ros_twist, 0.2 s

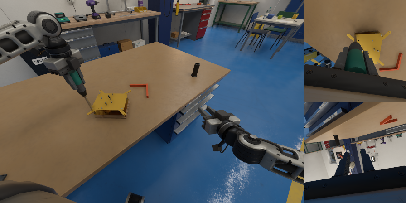R 489 -126 138, 87 38 -32, -39 92 0, 28. L 424 412 230, -1 0 -100, 100 -6 -1, 34. Base. Head 14 45. Camera 119 19 514, 69 17 -71, 24 -97 0

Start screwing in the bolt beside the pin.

right_twist: {linear: {x: 0.000, y: 0.000, z: 0.000}, angular: {x: 0.00, y: 0.00, z: 0.00}}
right_gripper: {position: 0.028}
left_twist: {linear: {x: 0.004, y: -0.004, z: 0.001}, angular: {x: 0.00, y: 0.00, z: -0.67}}
left_gripper: {position: 0.000}
cmd_vel: {linear: {x: 0.000, y: 0.000}, angular: {z: 0.00}}
head: {pan: 0.00, tilt: 0.00}
